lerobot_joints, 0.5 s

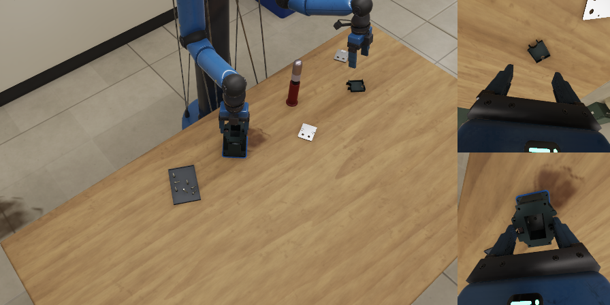R joints 12 -9 113 0 -105 32, 371 -277 102, 0 0 -100, 69 73 0, 75. L joints 12 -3 116 1 -102 -2, 443 291 156, 21 3 -98, -17 99 0, 80. Torso joints 742. Base. Camera 1140 -924 1359, -45 37 -81, 63 77 -1
{"right_j1.pos": 11.8, "right_j2.pos": -8.9, "right_j3.pos": 113.3, "right_j4.pos": 0.0, "right_j5.pos": -104.5, "right_j6.pos": 31.5, "right_grip.pos": 79, "left_j1.pos": 12.1, "left_j2.pos": -2.8, "left_j3.pos": 116.4, "left_j4.pos": 0.5, "left_j5.pos": -101.6, "left_j6.pos": -2.2, "left_grip.pos": 85, "t1.pos": 742.3, "forward.pos": 0.0, "left.pos": 0.0, "turn_left.pos": 0.0}

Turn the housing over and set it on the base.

{"right_j1.pos": 11.8, "right_j2.pos": -9.0, "right_j3.pos": 112.1, "right_j4.pos": 0.0, "right_j5.pos": -103.3, "right_j6.pos": 31.6, "right_grip.pos": 69, "left_j1.pos": 12.1, "left_j2.pos": -2.8, "left_j3.pos": 116.3, "left_j4.pos": 0.5, "left_j5.pos": -101.6, "left_j6.pos": -2.2, "left_grip.pos": 85, "t1.pos": 742.3, "forward.pos": 0.0, "left.pos": 0.0, "turn_left.pos": 0.0}
